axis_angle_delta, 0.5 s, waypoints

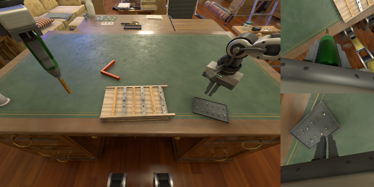R 444 -299 80, 0 0 -100, 71 70 0, 7. L 390 256 280, 0 -1 -100, -71 -70 0, 38. Base. Head 0 50. Camera 117 0 461, 64 0 -77, 0 -100 0

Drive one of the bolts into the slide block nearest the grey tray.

right position: 0.5 -0.2 -2.9; rotation: 0.02 0.01 1.00 14.3; gripper: 0.8
left position: 0.0 0.0 0.1; gripper: 0.0
